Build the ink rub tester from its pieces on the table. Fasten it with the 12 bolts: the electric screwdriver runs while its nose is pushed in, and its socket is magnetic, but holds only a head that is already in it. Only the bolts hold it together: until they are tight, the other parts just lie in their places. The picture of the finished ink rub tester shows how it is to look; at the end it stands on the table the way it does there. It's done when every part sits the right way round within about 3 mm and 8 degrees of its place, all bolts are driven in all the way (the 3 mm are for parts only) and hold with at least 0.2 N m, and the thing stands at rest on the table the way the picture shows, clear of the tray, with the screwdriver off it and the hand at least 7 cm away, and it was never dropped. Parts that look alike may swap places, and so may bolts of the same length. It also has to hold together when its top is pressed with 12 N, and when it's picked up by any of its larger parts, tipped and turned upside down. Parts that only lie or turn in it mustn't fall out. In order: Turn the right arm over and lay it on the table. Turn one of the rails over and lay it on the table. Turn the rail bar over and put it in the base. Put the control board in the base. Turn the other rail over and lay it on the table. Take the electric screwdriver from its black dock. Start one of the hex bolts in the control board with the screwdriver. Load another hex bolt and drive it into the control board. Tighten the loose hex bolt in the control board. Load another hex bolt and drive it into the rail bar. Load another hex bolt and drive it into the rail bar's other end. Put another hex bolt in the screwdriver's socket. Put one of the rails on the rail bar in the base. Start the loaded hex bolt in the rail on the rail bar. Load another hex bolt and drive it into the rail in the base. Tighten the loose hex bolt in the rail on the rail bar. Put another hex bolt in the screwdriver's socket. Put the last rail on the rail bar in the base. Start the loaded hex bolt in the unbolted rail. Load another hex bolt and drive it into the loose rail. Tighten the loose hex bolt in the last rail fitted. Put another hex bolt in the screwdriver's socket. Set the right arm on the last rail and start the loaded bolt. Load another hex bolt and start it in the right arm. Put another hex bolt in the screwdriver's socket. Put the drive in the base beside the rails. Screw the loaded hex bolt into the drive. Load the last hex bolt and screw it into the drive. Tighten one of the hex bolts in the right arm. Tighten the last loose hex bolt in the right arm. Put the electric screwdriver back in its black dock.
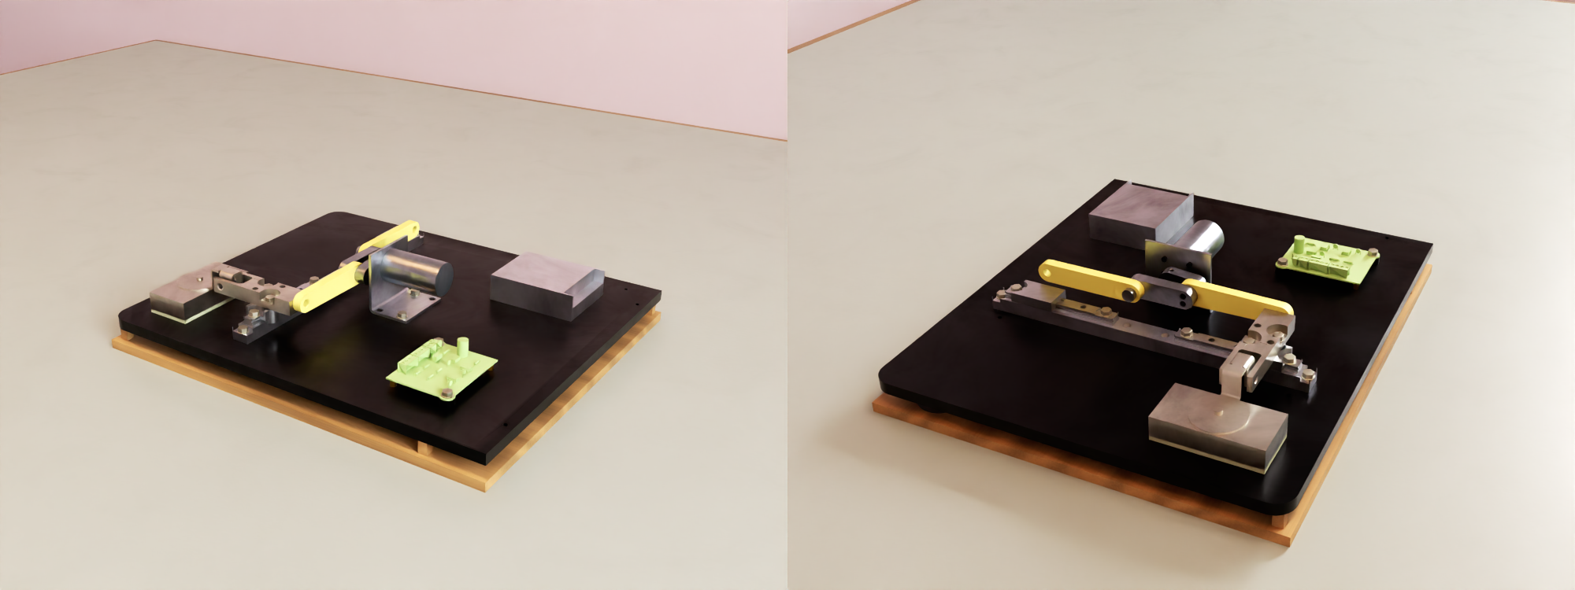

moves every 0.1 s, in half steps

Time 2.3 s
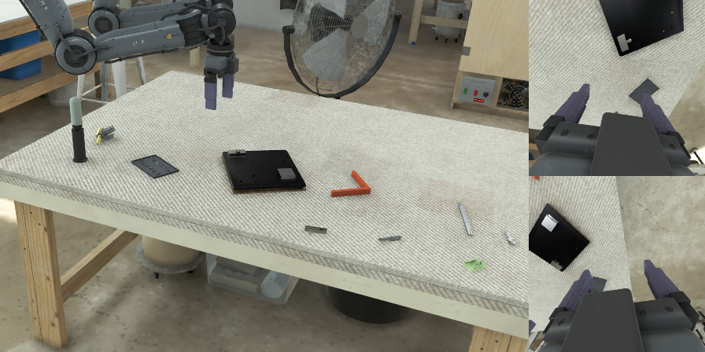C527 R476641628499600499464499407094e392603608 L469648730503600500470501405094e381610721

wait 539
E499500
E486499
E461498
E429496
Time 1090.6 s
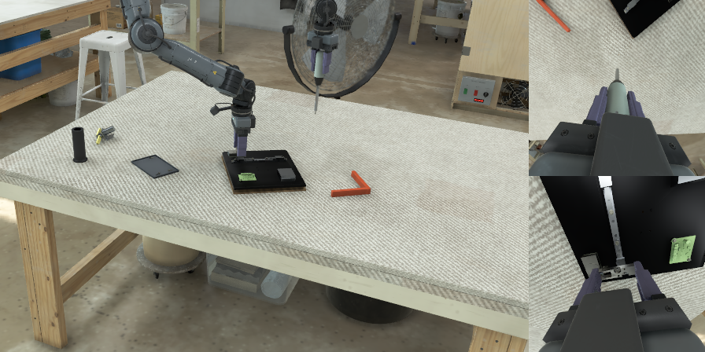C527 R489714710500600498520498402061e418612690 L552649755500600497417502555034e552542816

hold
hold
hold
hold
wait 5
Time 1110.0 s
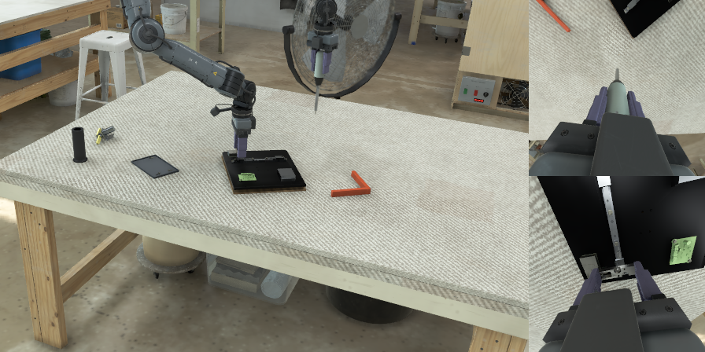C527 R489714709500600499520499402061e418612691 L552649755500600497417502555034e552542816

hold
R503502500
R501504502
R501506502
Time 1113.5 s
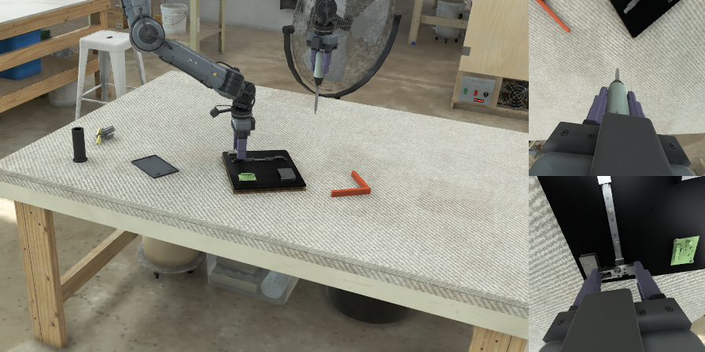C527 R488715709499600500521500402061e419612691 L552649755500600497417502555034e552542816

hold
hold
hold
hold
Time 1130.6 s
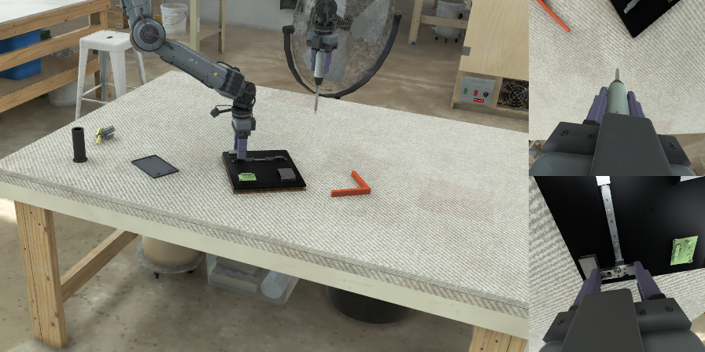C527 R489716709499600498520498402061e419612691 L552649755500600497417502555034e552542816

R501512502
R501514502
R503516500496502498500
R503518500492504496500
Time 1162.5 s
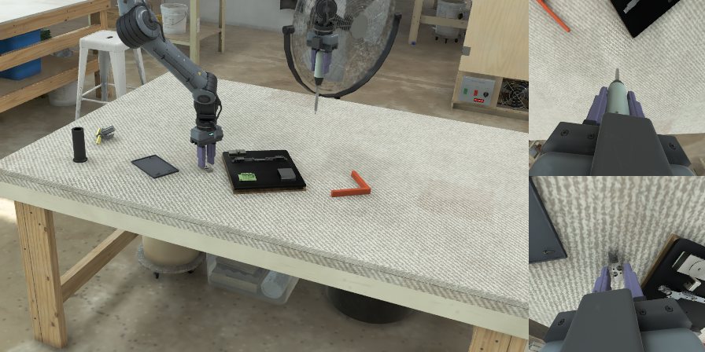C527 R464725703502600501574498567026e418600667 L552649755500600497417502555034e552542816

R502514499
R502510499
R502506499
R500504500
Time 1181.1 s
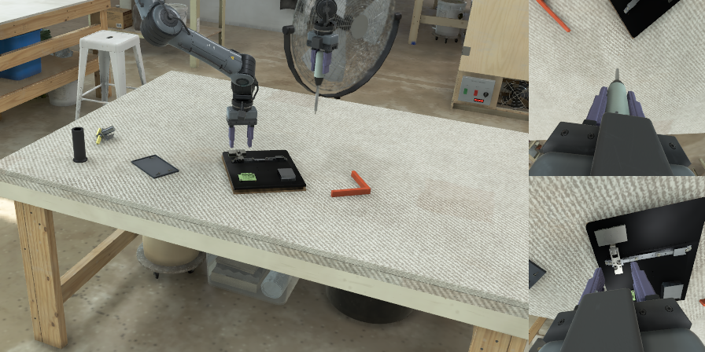C527 R491708709501600500598499519050e432600677 L552649755500600497417502555034e552542816

hold
hold
hold
hold
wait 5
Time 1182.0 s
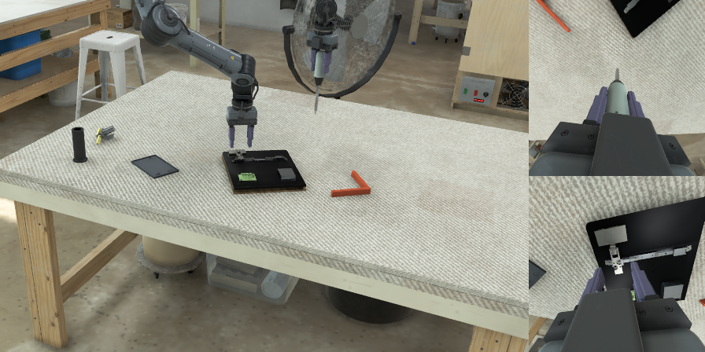C527 R491708709501600500598499519050e432600677 L552649755500600497417502555034e552542816

hold
hold
hold
hold
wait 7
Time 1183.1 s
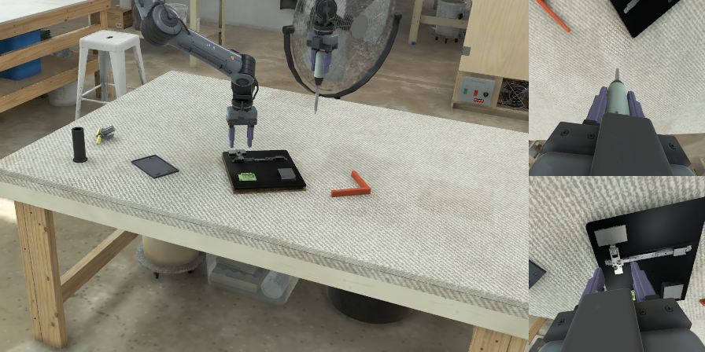C527 R491708709501600500598499519050e432600677 L552649755500600497417502555034e552542816

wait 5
R500500500
R492498499502494499500 L494498495500502500500
R479496495506488501500 L483500487500506500500
R457494489510478503500e478490464 L464504474500512500500
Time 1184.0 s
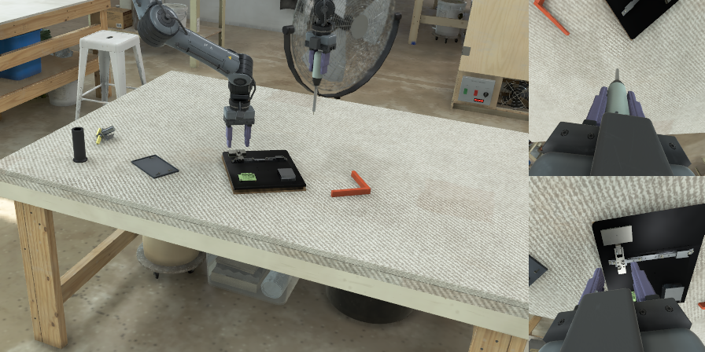C527 R488708709501600503597499525050e430600675 L550650753500600497418502558034e552543815

R439492488512468503500 L446508463500518500500
R422492485515458504500 L431512449500524500500
R413490487517452503500 L421514444500528500500
R415490488516450501500 L421514444500528500500e490514428
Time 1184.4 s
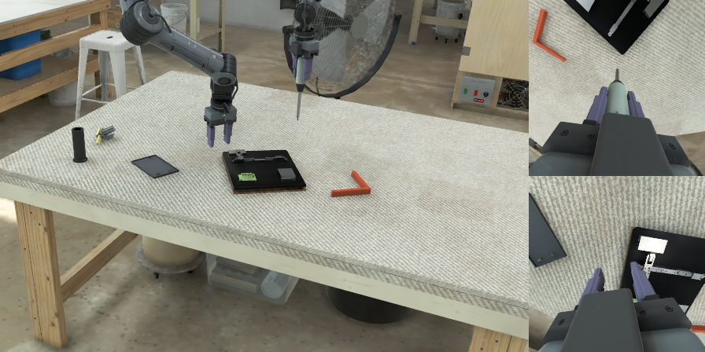C527 R471706707496599513583496556050e421597663 L534653742500600498431502572034e551546804

R418494490514448499500 L423516445500528500500
R424498494512448499500 L427516444500528500500
R426500494510450497496 L427514444498528501500
R430504499508450494500 L424512444498528501500
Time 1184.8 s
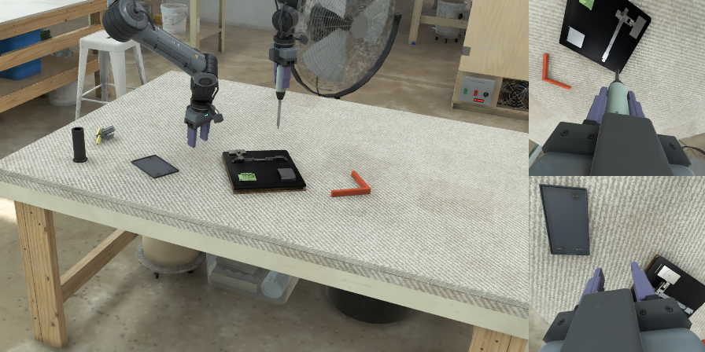C527 R454705706492598519555489583050e411593655 L518657730499600497448502585034e547550788

R432506503506448491492 L423510445500528500500e466512420
R439508508506448488500 L424510447500528500500
R446508507505450486497 L424512451500528500500
R449512512503450483500 L426512453500528500500
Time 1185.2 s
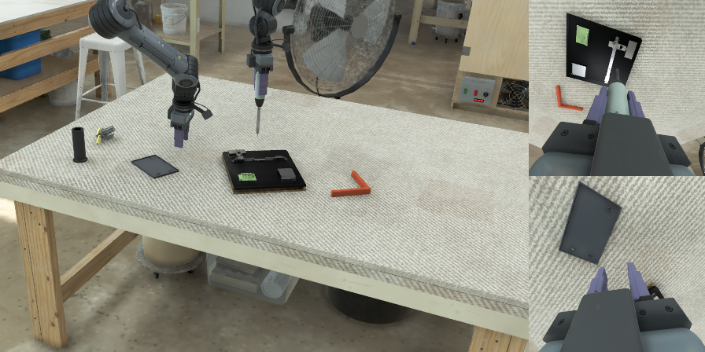C527 R441707708493598519517482597039e404590651 L501660719499600498468501595034e539554771

R451516514500450480496 L430512452500526500500
R453518517499450478500 L449518461500518500500
R458518521499448476496e480492497 L469526475498512501500
R463518524499448476500 L490526490
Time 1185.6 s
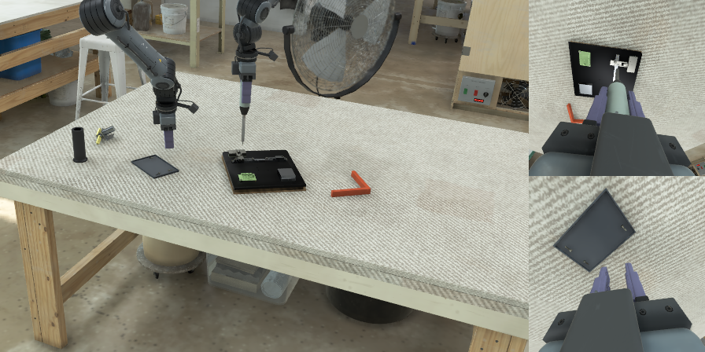C527 R431711713503598518476483596031e398589649 L491665712498600498480502598034e530558761

R465518523499450476497 L500522497
R461520521499450476500 L502512499
R459520522499450476497e468510506 L500502500
R465518520499454476500
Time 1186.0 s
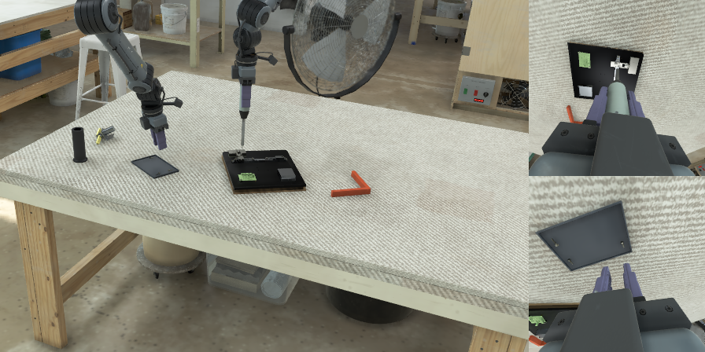C527 R422715718513597521440491579025e394590650 L491667712498600497480502598034e529560761

R467516519499460478500 L501498502502500499500
R479510513499472486500
R489506508500482493500
R495504504499492496500
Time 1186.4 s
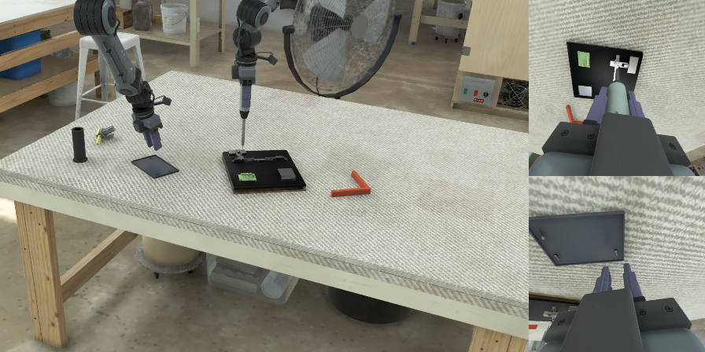C527 R418717721518596523425498566025e392591651 L491667712499600498480502598034e529560760

hold
hold
R502500499
hold
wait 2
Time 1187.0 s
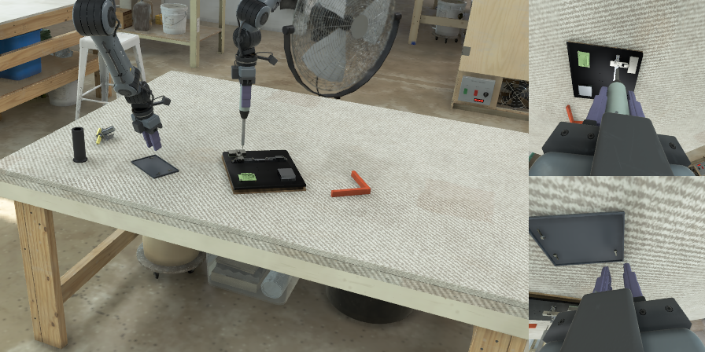C527 R418717721519596523425499566025e392591652 L491667712499600498480502598034e529560760

hold
hold
hold
hold
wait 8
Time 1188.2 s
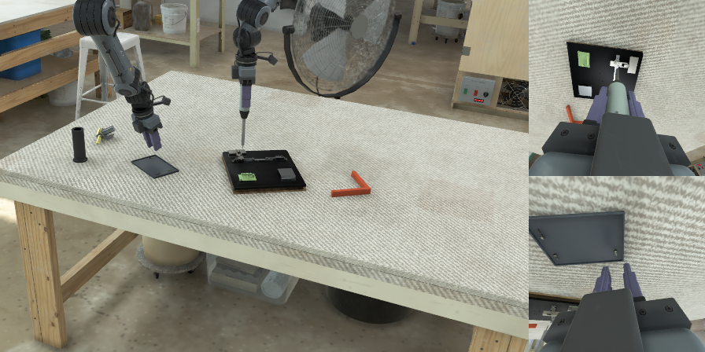C527 R418717721519596523425499566025e392591652 L491667712499600498480502598034e529560760

hold
hold
hold
hold
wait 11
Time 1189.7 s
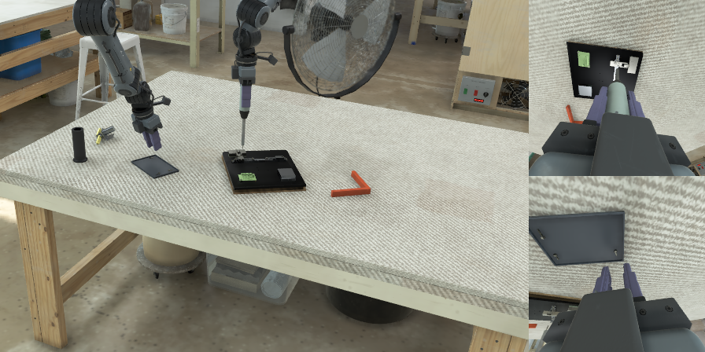C527 R418717721519596523425499566025e392591652 L491667712499600498480502598034e529560760

hold
hold
hold
hold
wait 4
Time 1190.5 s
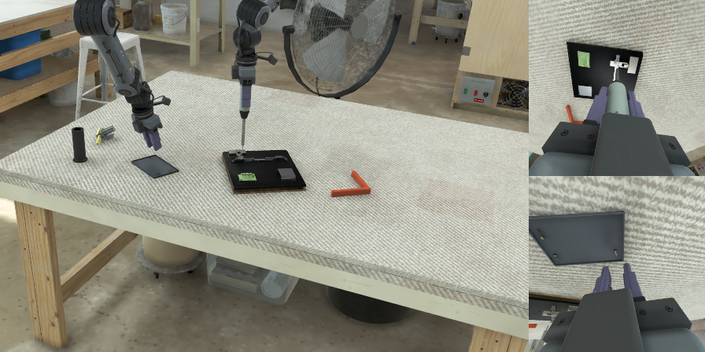C527 R418717721519596523425499566025e392591652 L491667712499600498480502598034e529560760

hold
hold
hold
hold
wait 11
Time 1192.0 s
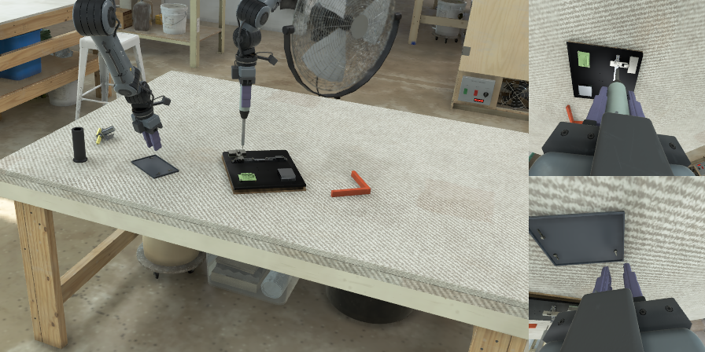C527 R418717721519596523425499566025e392591652 L491667712499600498480502598034e529560760

hold
hold
hold
hold
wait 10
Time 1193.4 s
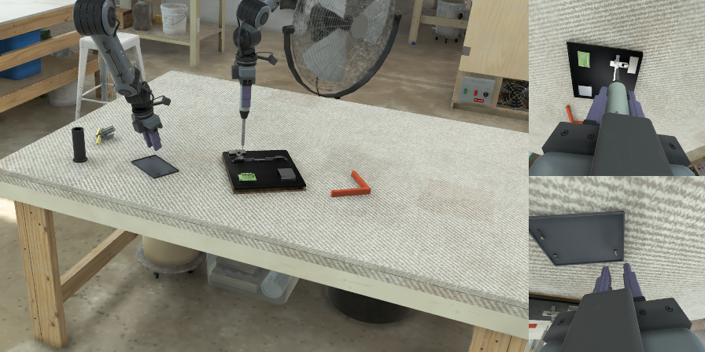C527 R418717721519596523425499566025e392591652 L491667712499600498480502598034e529560760

hold
hold
hold
hold
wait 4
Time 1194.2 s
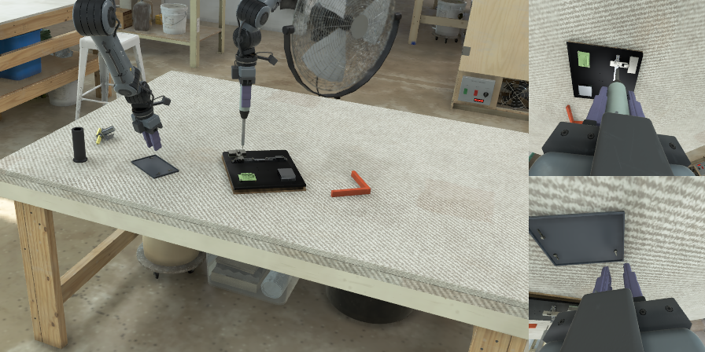C527 R418717721519596523425499566025e392591652 L491667712499600498480502598034e529560760

hold
hold
hold
hold
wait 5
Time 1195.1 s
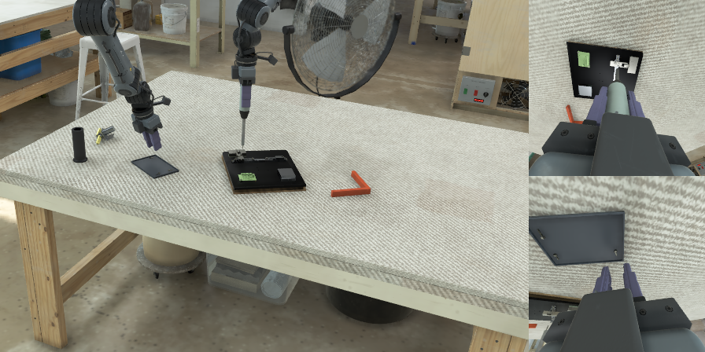C527 R418717721519596523425499566025e392591652 L491667712499600498480502598034e529560760

hold
hold
hold
hold
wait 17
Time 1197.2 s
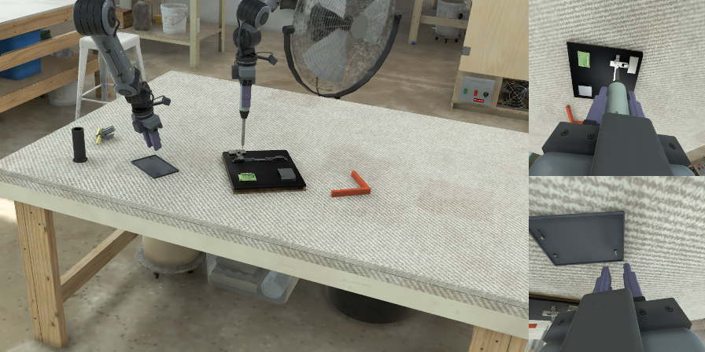C527 R418717721519596523425499566025e392591652 L491667712499600498480502598034e529560760

hold
hold
hold
hold
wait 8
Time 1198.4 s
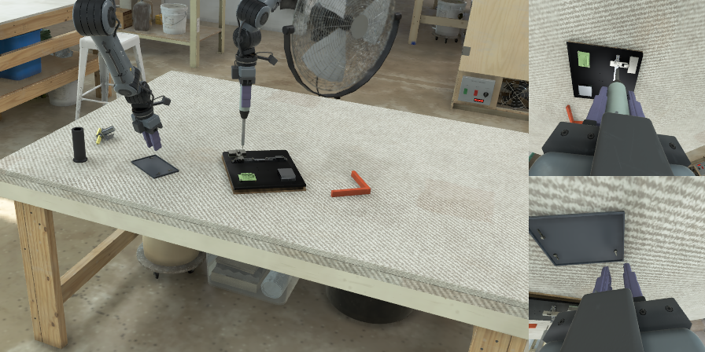C527 R418717721519596523425499566025e392591652 L491667712499600498480502598034e529560760

hold
hold
hold
hold
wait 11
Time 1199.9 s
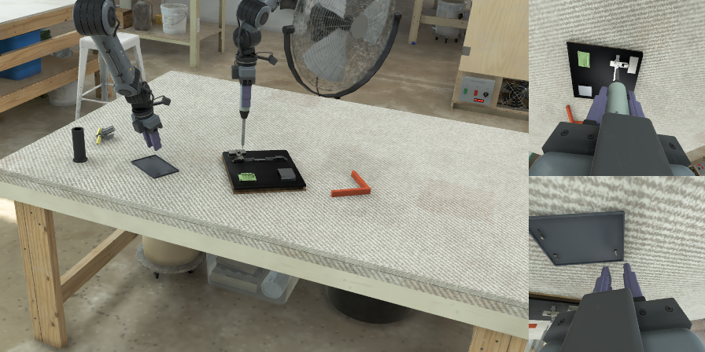C527 R418717721519596523425499566025e392591652 L491667712499600498480502598034e529560760

hold
hold
hold
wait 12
L500504500
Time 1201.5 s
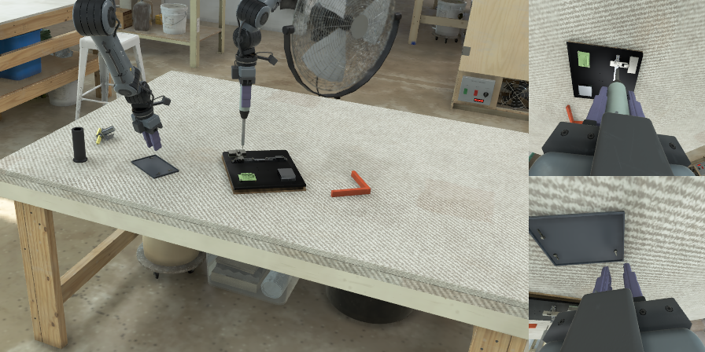C527 R418717721519596523425499566025e392591652 L491667712499600498480502598034e529560760

L500514503
L497522502
L494524502
L497520500e492508496
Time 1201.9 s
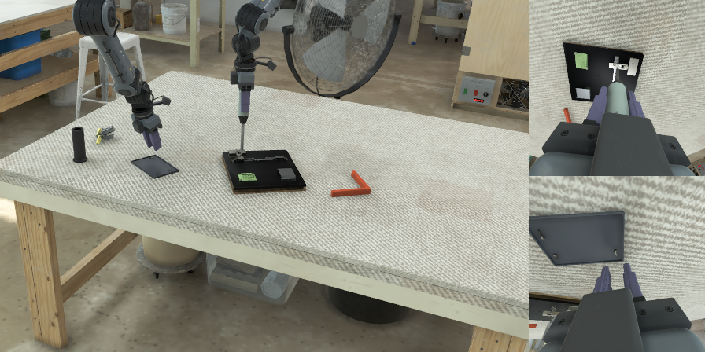C527 R418717721519596523425499566025e392591652 L491673713499600498480502598034e527563760

L501514502
L502506503
hold
L500498500
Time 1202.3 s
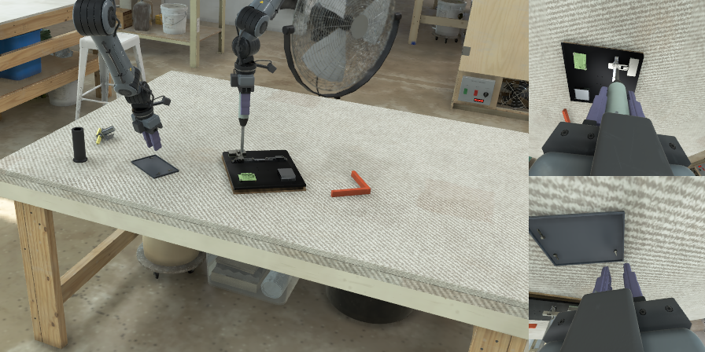C527 R418717721519596523425499566025e392591652 L491674713499600498480502598034e527563760

hold
hold
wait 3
L500500497
hold
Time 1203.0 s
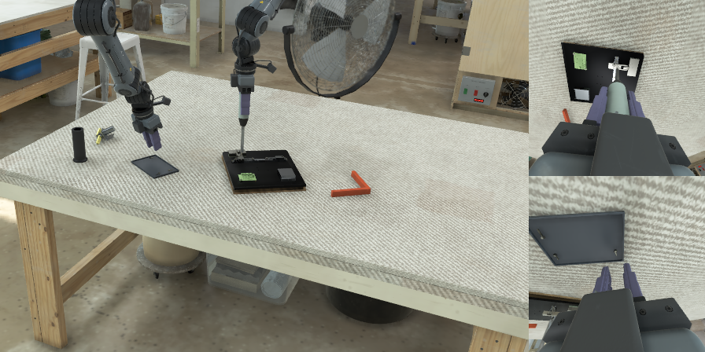C527 R418717721519596523425499566025e392591652 L491674713499600498480502598034e527563760

L499502498
hold
L500502500
L500502500
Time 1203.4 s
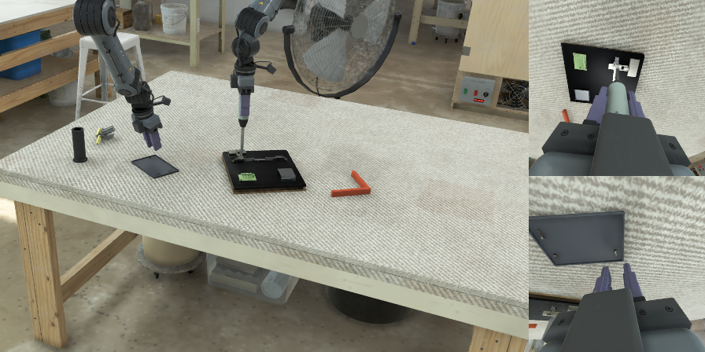C527 R418717721519596523425499566025e392591652 L491675713499600498480502598034e526564760

hold
hold
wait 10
L500500500
hold
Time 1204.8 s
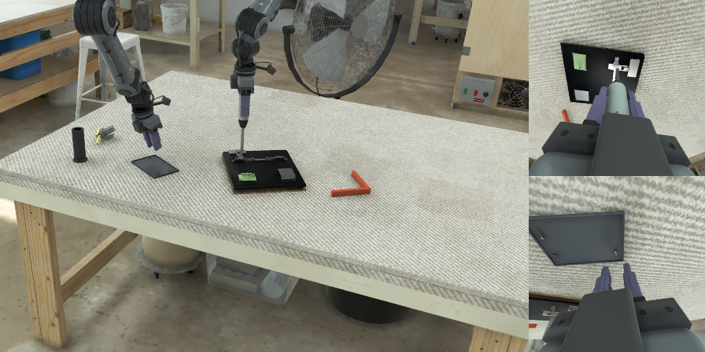C527 R418717721519596523425499566025e392591652 L491676713499600498480502598034e526564760

L500502500
hold
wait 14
L500500500
L500502500
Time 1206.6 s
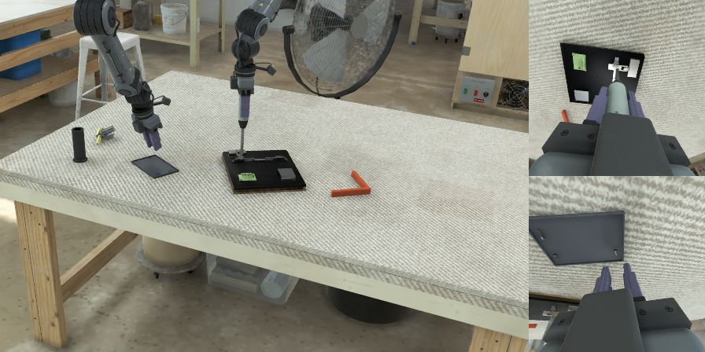C527 R418717721519596523425499566025e392591652 L491676713499600498480502598034e526565760

L500502500
hold
L500500500
hold
hold
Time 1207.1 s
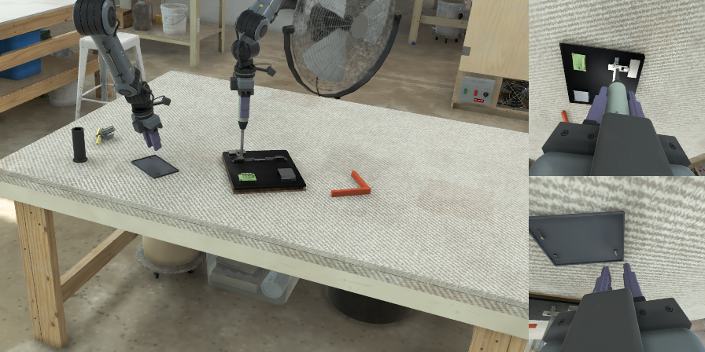C527 R418717721519596523425499566025e392591652 L491677713499600498480502598034e526565760

hold
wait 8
L500502500
L502504499
hold
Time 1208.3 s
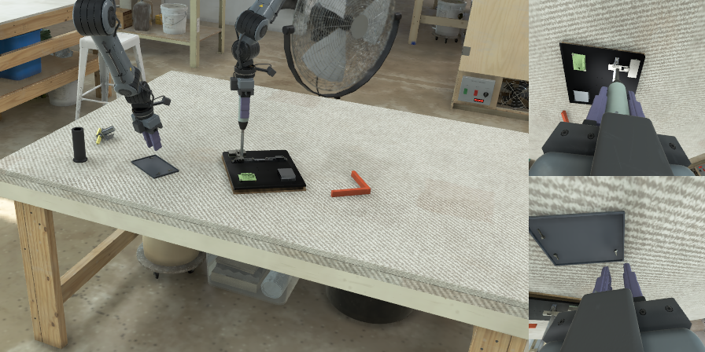C527 R418717721519596523425499566025e392591652 L491677713498600498480501598034e526565760

L501504502
L500504503
L500506503
hold
